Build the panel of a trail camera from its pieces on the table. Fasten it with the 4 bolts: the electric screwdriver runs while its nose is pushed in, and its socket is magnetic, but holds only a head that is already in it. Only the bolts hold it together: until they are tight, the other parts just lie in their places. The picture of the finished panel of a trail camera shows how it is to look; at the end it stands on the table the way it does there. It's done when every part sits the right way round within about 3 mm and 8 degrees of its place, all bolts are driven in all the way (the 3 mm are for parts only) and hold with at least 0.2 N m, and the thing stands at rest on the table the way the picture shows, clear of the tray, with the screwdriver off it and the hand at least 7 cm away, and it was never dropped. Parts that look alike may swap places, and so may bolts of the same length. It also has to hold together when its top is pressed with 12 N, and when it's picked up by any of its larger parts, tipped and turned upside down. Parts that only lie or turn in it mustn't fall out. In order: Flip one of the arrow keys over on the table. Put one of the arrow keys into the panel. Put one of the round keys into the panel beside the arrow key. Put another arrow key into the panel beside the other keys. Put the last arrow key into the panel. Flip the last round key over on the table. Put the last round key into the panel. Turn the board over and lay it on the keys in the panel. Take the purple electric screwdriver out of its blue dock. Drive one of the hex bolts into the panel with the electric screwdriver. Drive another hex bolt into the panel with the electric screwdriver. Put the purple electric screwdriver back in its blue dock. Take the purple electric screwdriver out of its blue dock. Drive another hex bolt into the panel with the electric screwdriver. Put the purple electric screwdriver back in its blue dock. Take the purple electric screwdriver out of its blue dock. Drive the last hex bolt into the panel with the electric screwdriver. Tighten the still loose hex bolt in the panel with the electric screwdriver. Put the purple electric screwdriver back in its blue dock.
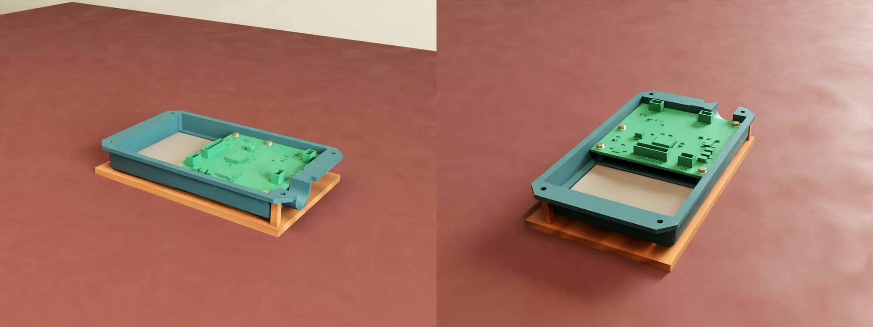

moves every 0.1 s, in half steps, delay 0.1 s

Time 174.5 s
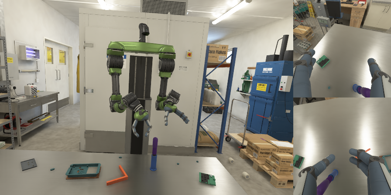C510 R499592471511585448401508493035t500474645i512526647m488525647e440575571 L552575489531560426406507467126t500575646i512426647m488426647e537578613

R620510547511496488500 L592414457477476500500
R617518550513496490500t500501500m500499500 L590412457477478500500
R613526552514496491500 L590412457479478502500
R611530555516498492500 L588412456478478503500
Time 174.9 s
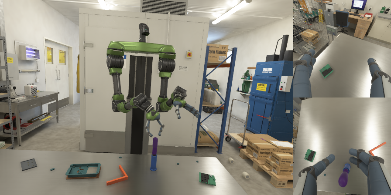C510 R519594478517587454401515491034t500474645i512525647m488525647e446574570 L568561481540551424411501455126t500575646i512426647m488426647e539579601

R607540557519498494500 L589412454478478503500
R603546562521498496500i500499500 L589414451479478502500
R598554566521500498500 L588414453479478502500
R594558568523500500500t500501500m500499500 L585416453479478502500
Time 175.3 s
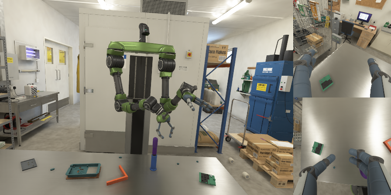C510 R538600487520591463402518492033t500474645i512525647m488524647e452573569 L583547473548543423417494444126t500575646i512426647m488426647e544578588

R590564570523502502500t500505499i500497499m500496499 L584416455479478502500
R586568569525502506500t500501500i500499500m500499500 L578420459479480502500
R582574571526502509500 L566430465482482501500
R575578571526504512500 L552444474484486501500
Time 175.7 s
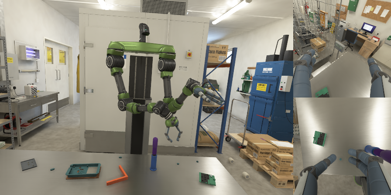C510 R553611498518595475402517495028t500477645i512523646m488522646e460570568 L598534466557535425425486436126t500575646i512426647m488426647e551575575

R562584571528504516500 L538460483490490500500
R547582568527506518500 L523474490493492500500
R533574560524504518500 L511484496
R521560548518504516500
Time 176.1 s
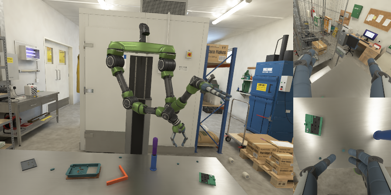C510 R564625510509599490400509500030t500476645i512523646m488523646e470565565 L606526462562530427429481432126t500575646i512426647m488426647e555573569

R512542534513502512500
R506526522
R502512511505502504500
hold
